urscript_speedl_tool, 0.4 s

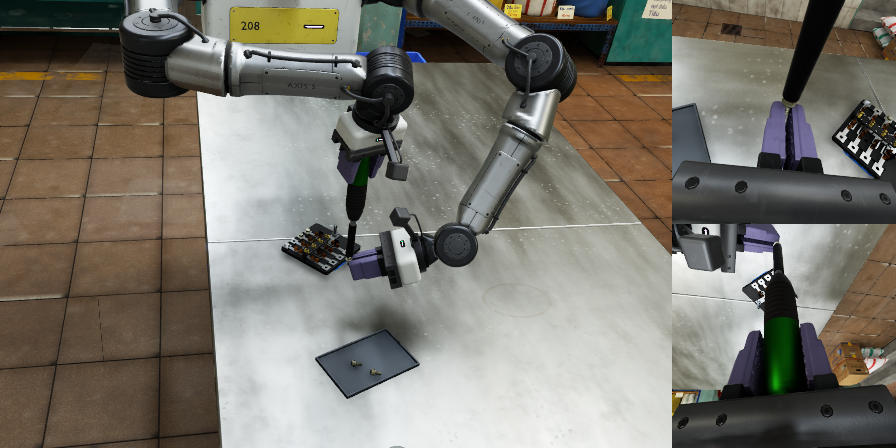R 85 568 952, -14 97 22, -85 0 -52, 31. L 104 765 947, -94 33 -5, -6 0 100, 4. Base. Camera 867, 5 58 81, 100 -9 0

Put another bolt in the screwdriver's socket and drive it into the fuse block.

speedl(in_tool([0.003, 0.000, 0.006, 0.00, 0.00, 0.00]), a=5) # right
rq_move(255) # right
speedl(in_tool([0.000, 0.000, 0.000, 0.00, 0.00, 0.00]), a=5) # left
rq_move(255) # left
set_base([0.000, 0.000, 0.000])
